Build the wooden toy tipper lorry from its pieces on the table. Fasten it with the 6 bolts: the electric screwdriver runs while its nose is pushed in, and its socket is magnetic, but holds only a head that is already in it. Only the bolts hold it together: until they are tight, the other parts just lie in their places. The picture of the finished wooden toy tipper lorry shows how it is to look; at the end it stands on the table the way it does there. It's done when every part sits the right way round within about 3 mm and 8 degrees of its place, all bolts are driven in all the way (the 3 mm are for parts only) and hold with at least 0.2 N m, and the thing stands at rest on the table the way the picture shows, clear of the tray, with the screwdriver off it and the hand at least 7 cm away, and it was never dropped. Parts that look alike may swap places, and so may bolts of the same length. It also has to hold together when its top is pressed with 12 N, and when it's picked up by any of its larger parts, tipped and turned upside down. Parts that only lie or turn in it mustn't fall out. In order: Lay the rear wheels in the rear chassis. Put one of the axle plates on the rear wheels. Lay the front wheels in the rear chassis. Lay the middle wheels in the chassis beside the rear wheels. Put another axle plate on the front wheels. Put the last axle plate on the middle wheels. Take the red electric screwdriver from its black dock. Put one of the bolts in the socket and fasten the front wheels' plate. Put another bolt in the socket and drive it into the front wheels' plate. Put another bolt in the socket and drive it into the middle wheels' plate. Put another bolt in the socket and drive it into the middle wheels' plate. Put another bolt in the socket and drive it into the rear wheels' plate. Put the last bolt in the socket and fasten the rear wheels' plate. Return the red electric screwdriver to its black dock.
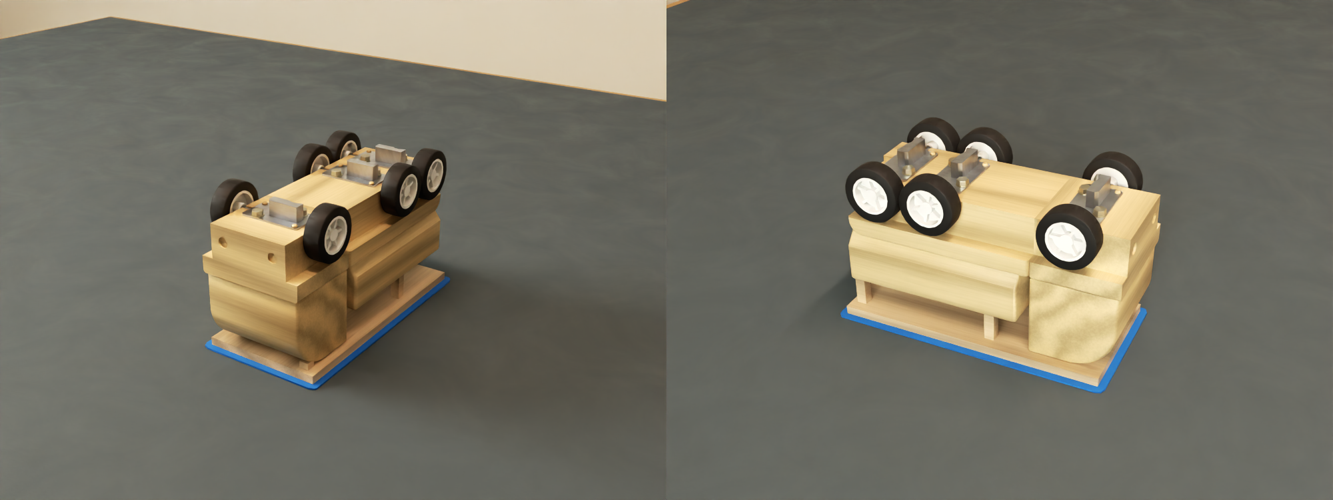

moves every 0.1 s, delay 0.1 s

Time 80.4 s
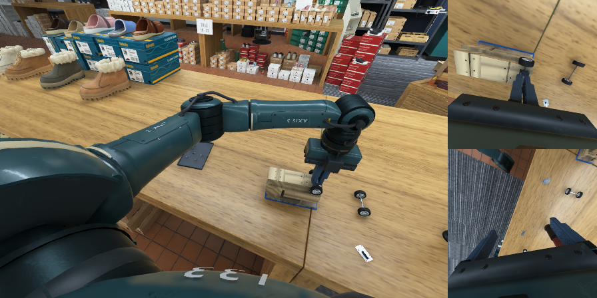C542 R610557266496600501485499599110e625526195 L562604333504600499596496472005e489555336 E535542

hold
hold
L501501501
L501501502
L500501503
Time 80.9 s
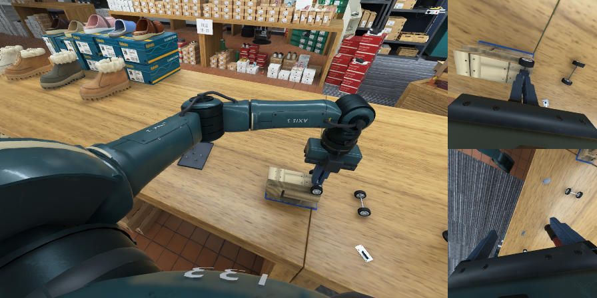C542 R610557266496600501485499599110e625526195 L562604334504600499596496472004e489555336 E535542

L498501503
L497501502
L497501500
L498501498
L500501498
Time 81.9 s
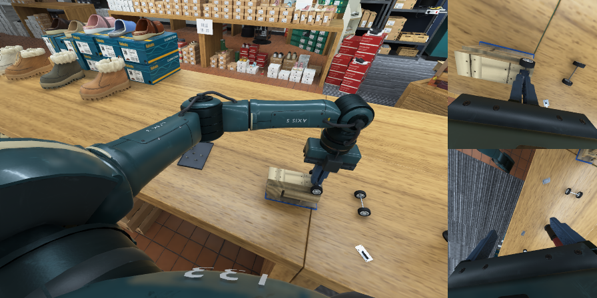C542 R610557266496600501485499599110e625526195 L562604334504600500596496472004e488555336 E535542

L499503501
hold
L499502501
hold
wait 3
L499502501500500501514
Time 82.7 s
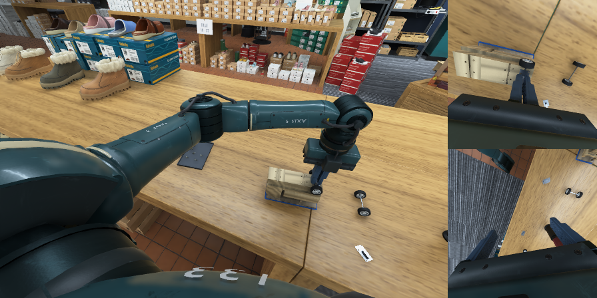C542 R610557266496600501485499599110e625526195 L562605334504600499596496472005e488556336 E535542

L499502501500500501507
hold
hold
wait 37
L501500500
L501497500
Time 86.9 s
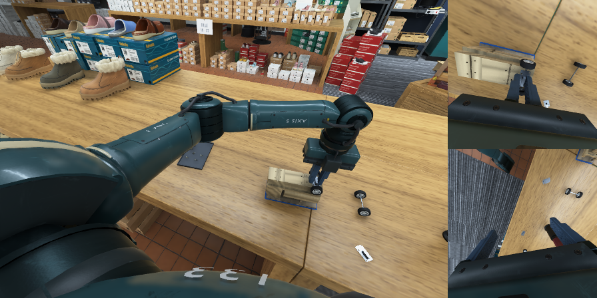C542 R610557266496600501485499599110e625526195 L562605334503600499596497472012e488556336 E535542

L500490500
L499481500
L495475501500499500500
L488470502500498500500
L479469504500498500500
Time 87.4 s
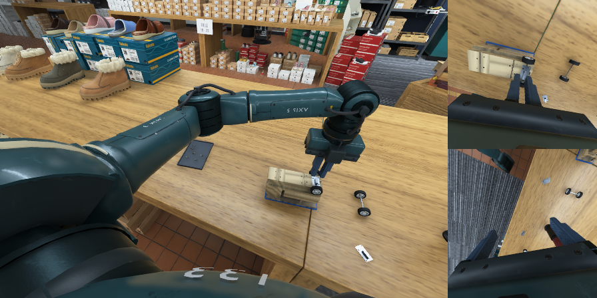C542 R610557266496600501485499599110e625526195 L560596334503600499596496473012e488552337 E535542

L470471506500497500500
L463473508500496500500e465481513
Re500502500 L459474509500495500500e460475512
L458476508500495500500e460476509
Re500502501 L459479507499496501500
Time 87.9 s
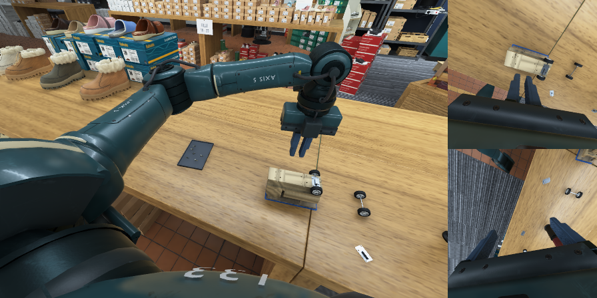C542 R610557266496600501485499599110e625526195 L541580338504600501598496480012e471542343 E535542

L460480507499496501500e461480503
L457481508499495501500
L455477508500495500500
L455480507500496501500e458487495
L457479507500496501500e459483491
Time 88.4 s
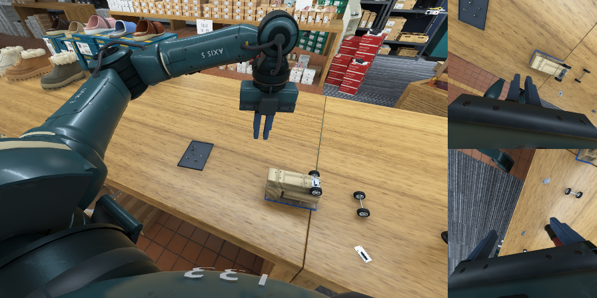C542 R610558266496600501485499599110e625527195 L518570342504600501599496488012e449535345 E535542

L457480506499495500500
L459483506499495500500
L465486507500496501500
L472489506500497501500
L481492504
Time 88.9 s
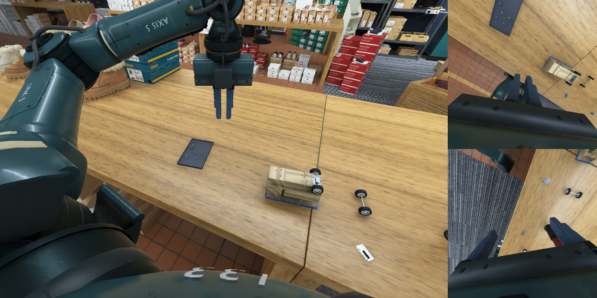C542 R610556266496600501485499599110e625526195 L496558346504600501600496497012e428529339 E535542

L489496502
L496499501
L499500501500499500500
hold
L500500500
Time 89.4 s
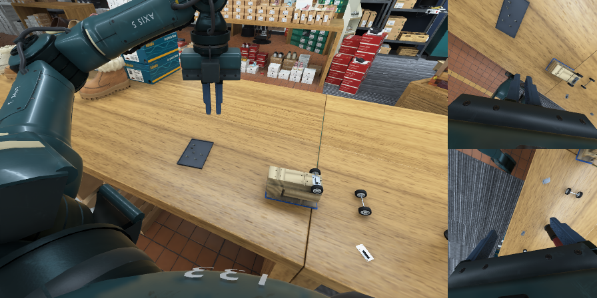C542 R610556266496600501485499599110e625526195 L492557347504600500600496498012e423529338 E535542

B500499501
B500496508
B499490521
B499483535
B499477547
B499473557
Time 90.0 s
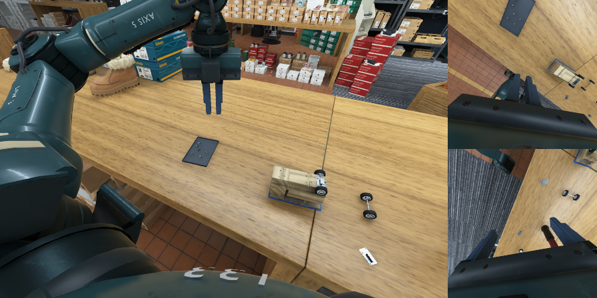C542 R610556266496600501485499599110e625526195 L492557347504600500600496498012e424529338 E535542

B499469564
B499467568
B499467569
B499468567
B499470562
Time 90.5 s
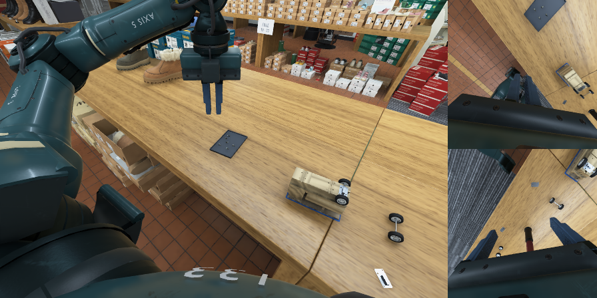C542 R610556266496600501485499599110e625526195 L492557347504600501600496498012e423529338 E535542

B499474555
B499478545
B499484533
B500491520
hold
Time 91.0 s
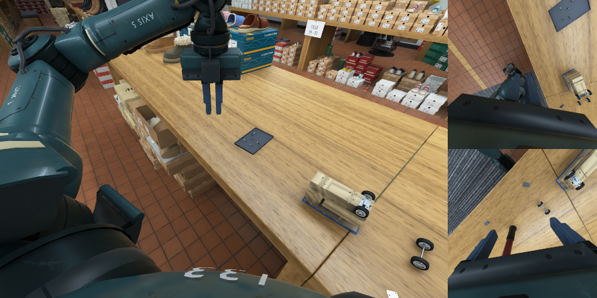C542 R610556266496600501485499599110e625526195 L492557347504600501600496498012e423529338 E535542

hold
hold
hold
hold
hold
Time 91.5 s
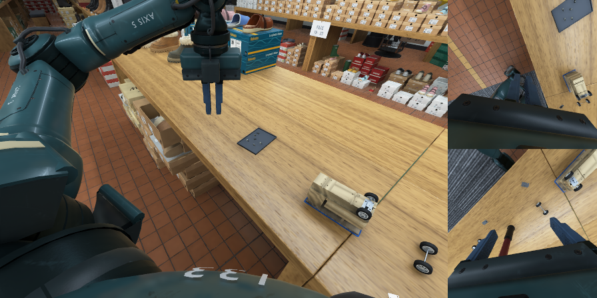C542 R610556266496600501485499599110e625526195 L492557347504600500600496498012e424529338 E535542

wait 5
E485500
E458500
E423500
E393500
E375500
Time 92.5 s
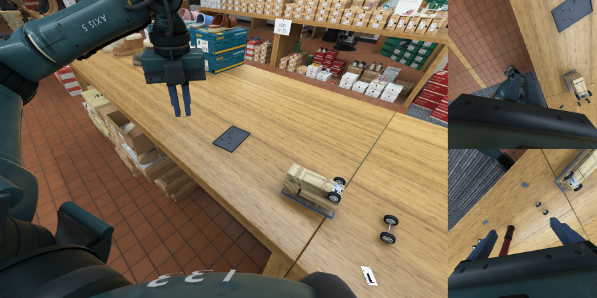C542 R600556289496600500465499594110e629526222 L468557343504600501598496519012e403529320 E523542

E371500
E383499
E409499
E445500
hold
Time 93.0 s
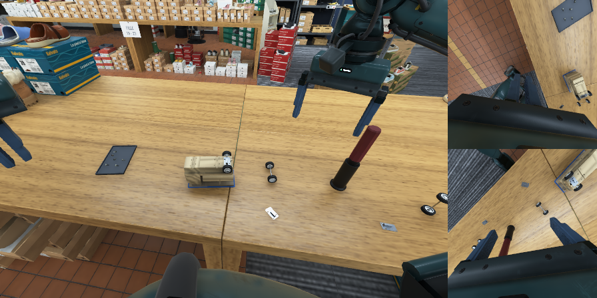C542 R547556337497600498417499556110e610526299 L408557304502600503569496573012e369529247 E487542

hold
hold
hold
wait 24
R500501500500500500482
R500505500501501499500
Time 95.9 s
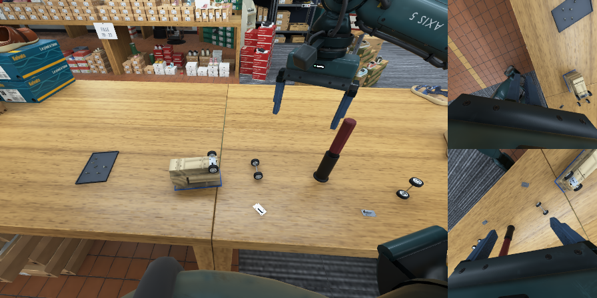C542 R541556339497600497414499551110e606526306 L404557298502600503564496576012e368529240 E484542

R500510501502502498500
R500520501505505496500
R500530502507508494500
R500537502508509492500
R500540502509509491500
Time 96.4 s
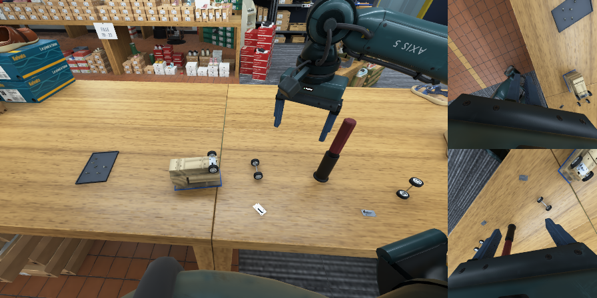C542 R541567340505600506419501559092e606528306 L404557298502600503564496576012e368529240 E484542

R500541502510510491500
R500542502510511491500
R501541502510510491500e487509512
R501540501510510491500
R501539501510510491500
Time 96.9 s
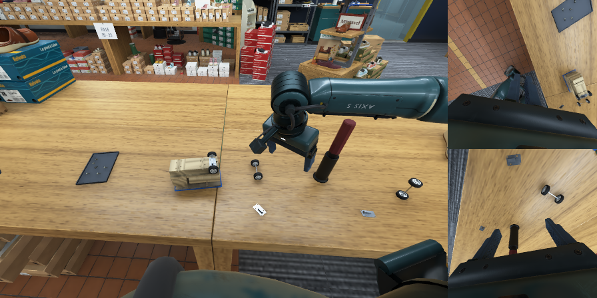C542 R542591341526594521433502574092e601536311 L404558298502600503564496576012e368530240 E484542

R501538501509509491500
R500535501508509492500
R500531501508508493500
R500523501506505495500
R500514500503503498500
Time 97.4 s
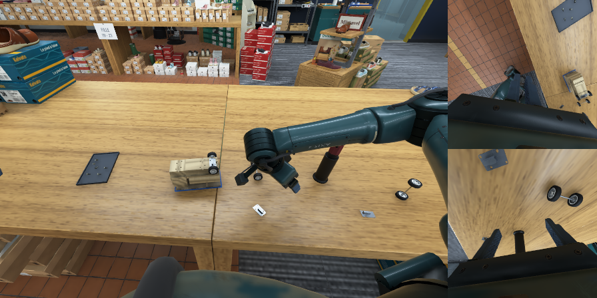C542 R542610341544585530446499584092e590545318 L404558298502600503564496576012e368530239 E484542

R500506500e495500503
hold
R500499500500500500500
hold
hold
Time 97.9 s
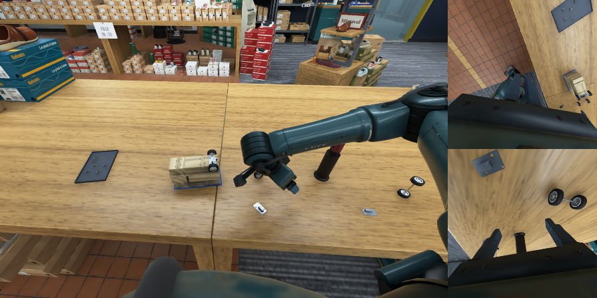C542 R542610342546583531448498585092e588543320 L404555298502600503564496576012e368529240 E484542

hold
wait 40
R500500501500501500500
R500500505500504500500
R501500511501508501500
R501500522501516503500
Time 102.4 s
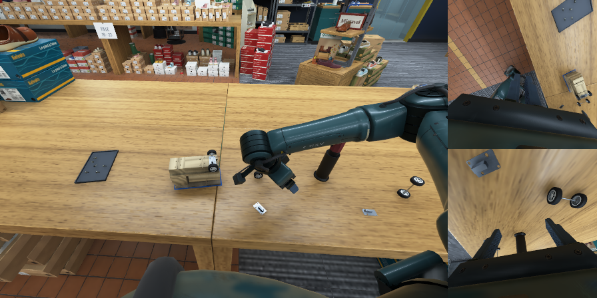C542 R542610343547584529451497587092e587543320 L404556298502600503564496576012e368529240 E484542

R501500531501523504500
R500500538502528506500
R500500542502532507500
R499501542500532509500
R498502540500530510500
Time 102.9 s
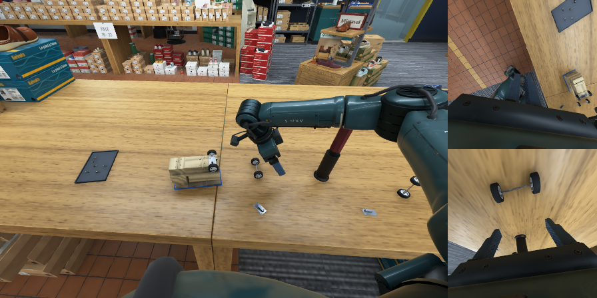C542 R543610363547588506501493600092e581545323 L404556298502600503564496576012e368529240 E484542

R497501538500528510500
R497501534500526509500
R498501525500519507500
R499500516500511505500
R499500508501505502500
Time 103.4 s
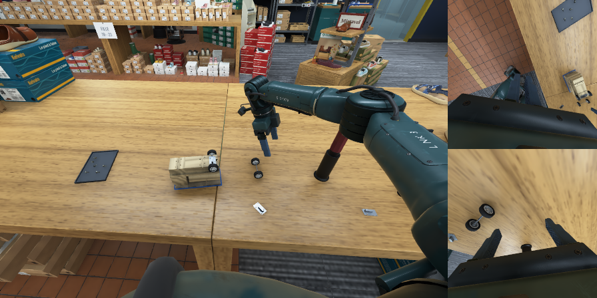C542 R543611380530594486546498589092e567548326 L404556298502600503564496576012e368529240 E484542

hold
R500500500
hold
hold
hold
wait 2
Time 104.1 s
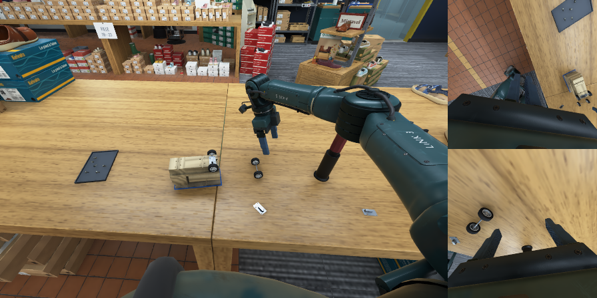C542 R543611381529595486548498587092e566549327 L404556298502600503564496576012e368529240 E484542

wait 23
R498500498500498502500
R496499494500495503500
R492498489501491506500
R488497484502487509500
R484495477503482512500
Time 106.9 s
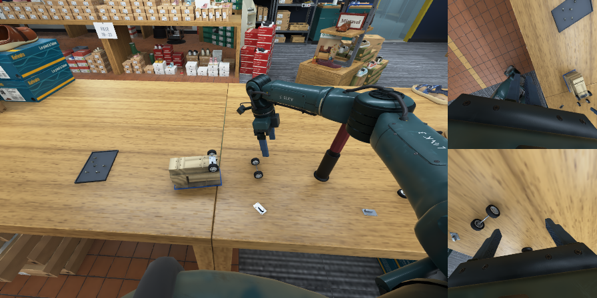C542 R540610378524597490539500592092e571548326 L404556298502600503564496576012e368529240 E484542

R480493470503478515500
R480494470503479514500
R482495475502483512500
R486496482501487509500
R491497488501491506500
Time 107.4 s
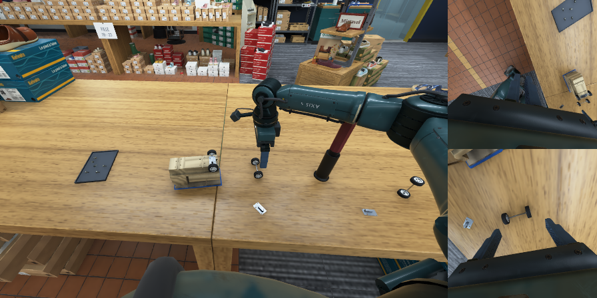C542 R530607364502600501504499600092e587548320 L404556298502600503564496576012e368529240 E484542

R496499493500495503500
hold
hold
hold
hold
hold
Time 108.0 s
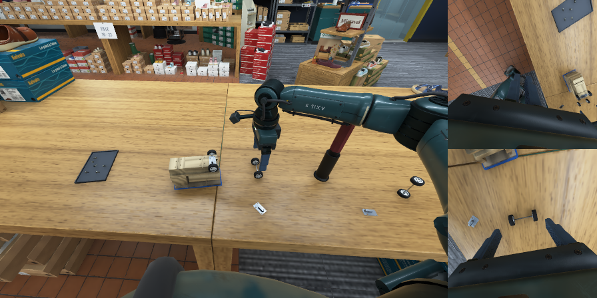C542 R528607361498600501498499600092e590548318 L404556298502600503564496576012e368529240 E484542

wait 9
R500501500500500500494
R499504501
R499508501
R500513501500501500500
R500518501
R499521501
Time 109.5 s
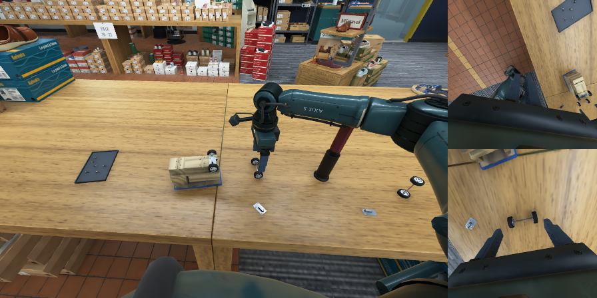C542 R528610362498600501498499600086e589549318 L404556298502600503564496576012e368529240 E484542

R499519501
R500515500
R501510500
R500506500
R499503500
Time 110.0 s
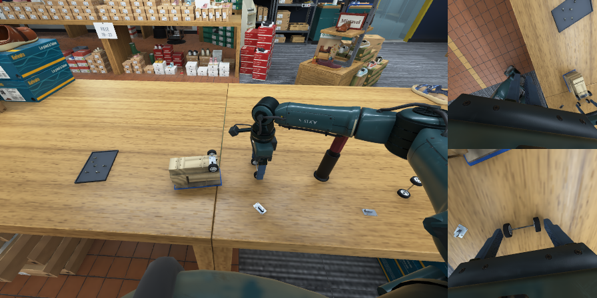C542 R528619362498600501499499600086e588553318 L404556298502600503564496576012e368529240 E484542

hold
hold
R501500500500500501481
hold
R500500500500500500500
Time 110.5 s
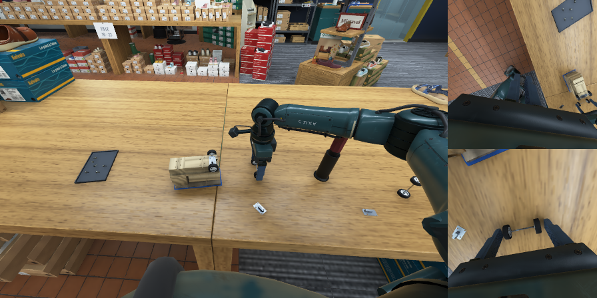C542 R528620362497600501499499600084e588553318 L404556298502600503564496576012e368529240 E484542

hold
hold
R500499500
hold
hold
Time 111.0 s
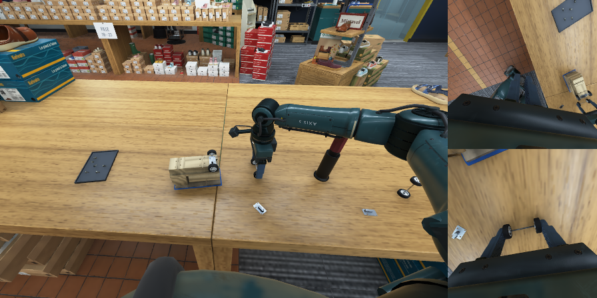C542 R528620362497600501499499600071e588553318 L404556298502600503564496576012e368529240 E484542

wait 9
R500498500
R500495500
R499486500
R497478499
R492471499
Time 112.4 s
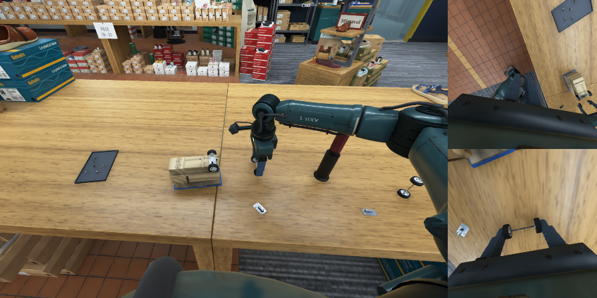C542 R528616362497600501499499600071e589552318 L404556298502600503564496576012e368529240 E484542

R487467499e493484506
R478465497500499500500
R470465495
R464468494500498500500
R461473494
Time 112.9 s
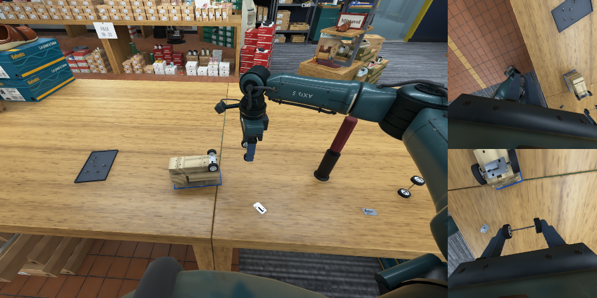C542 R516597360497600502497498600071e583544322 L404555298502600503564496576012e368529240 E484542

R458478493500499500500
R457481493500499500500
R456485493500498500500
R455488492500498500500
R454493492500498500500
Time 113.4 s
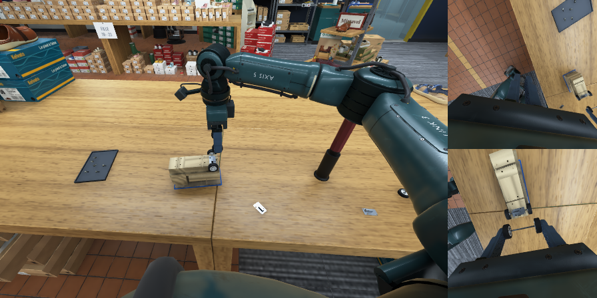C542 R492586356498600501494499600071e564539327 L404555298502600503564496576012e368529240 E484542

R453499492
R458506492501499501500
R464512493501498501500
R473517495
R481519497
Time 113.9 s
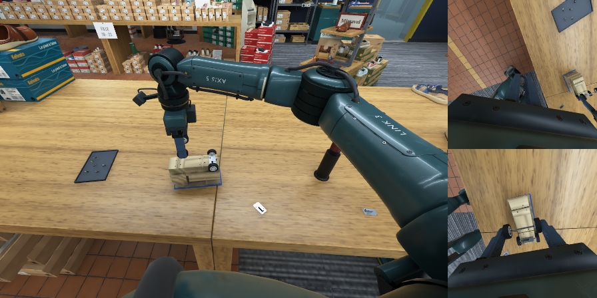C542 R470588352497600501491498600071e542539328 L404555298502600503564496576012e368529240 E484542

R490517499500500500500
R496512500
R499506500
hold
hold
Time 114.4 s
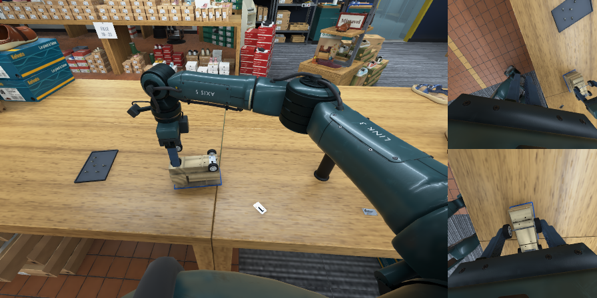C542 R466595352497600502491498600071e537543327 L404555298502600503564496576012e368529240 E484542

R500500500
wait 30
R500502500
R500504499502500500500
R500508499504500500500
R500511500506500501500
R500512500506500501500
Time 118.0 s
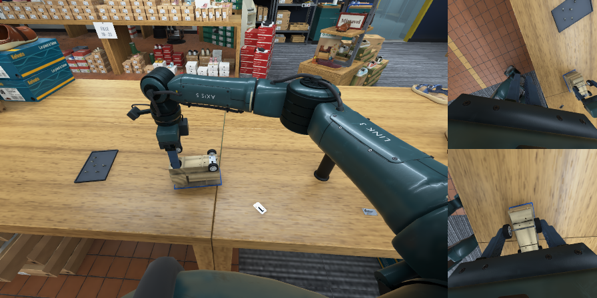C542 R466597352497600505491495599071e537543327 L404555298502600503564496576012e368529240 E484542

R500511500505500501500
R500510500504500501500
R500507501
R500504501
R499502503
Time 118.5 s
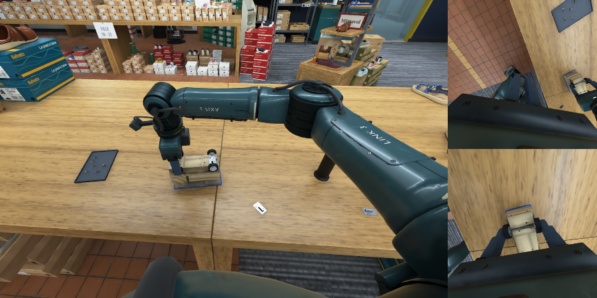C542 R466602352496599513491487599071e539545327 L404555298502600503564496576012e368529240 E484542

R499502503499500499500
R499502502497500499500
R500502502496500500500
R500502502495501500500
R500502502495501499500
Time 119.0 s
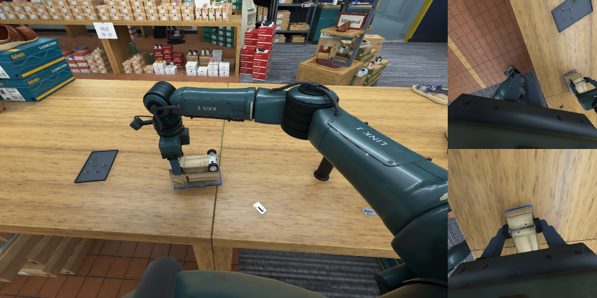C542 R465603352496600508491492599071e538546327 L404555298502600503564496576012e368529240 E484542

R499502501496500499500
R499502501498500500500
R500502501
R500502500
R500502500
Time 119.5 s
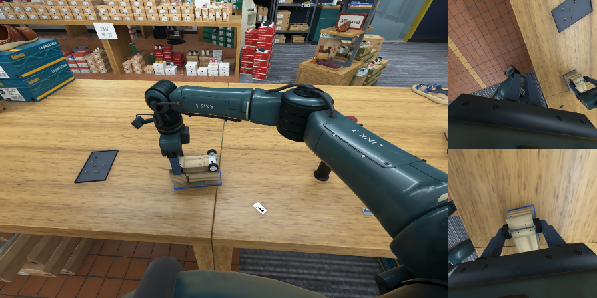C542 R465604352497600502492498600071e536547326 L404555298502600503564496576012e368529240 E484542

R500502500499500500500
hold
hold
hold
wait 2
R500502500500500500514
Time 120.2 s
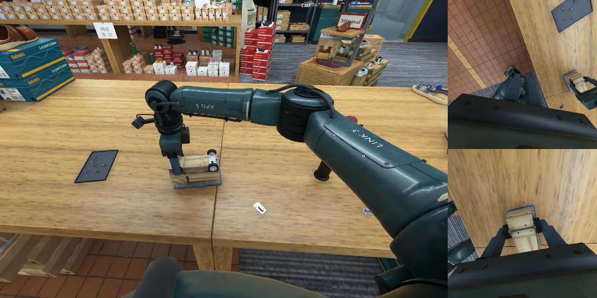C542 R465604352497600501492499600071e536547326 L404555298502600503564496576012e368529240 E484542

hold
hold
hold
hold
hold
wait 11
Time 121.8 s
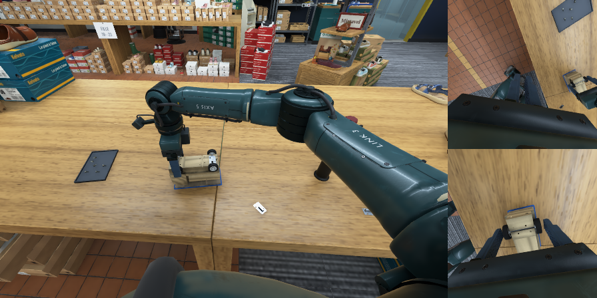C542 R465604352497600501492499600085e536547326 L404555298502600503564496576012e368529240 E484542

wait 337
R500499500
R500497500
R500493500
R501485501
R504476502500500499467
R511472507500502498500
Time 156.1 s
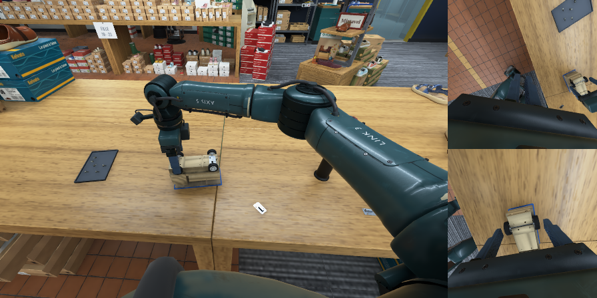C542 R466599352497600501492499600085e536546326 L404555298502600503564496576012e368529240 E484542

R518473513500503497500
R527478520500505495500
R534483525500507494500
R538487526500507493500
R541488525500507493500
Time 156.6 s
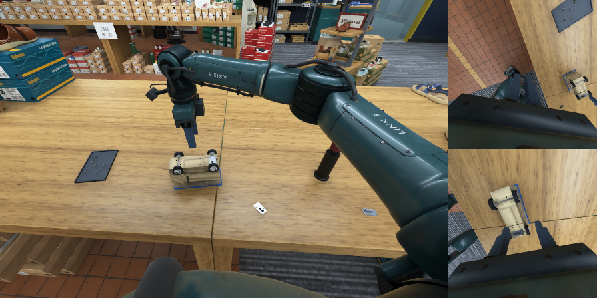C542 R480587362506600501501499600052e541538327 L404555298502600503564496576012e368529240 E484542

R541490524500508493500
R541491523500508493500
R543492523499508493500
R546493522499508492500
R548495521499509492500
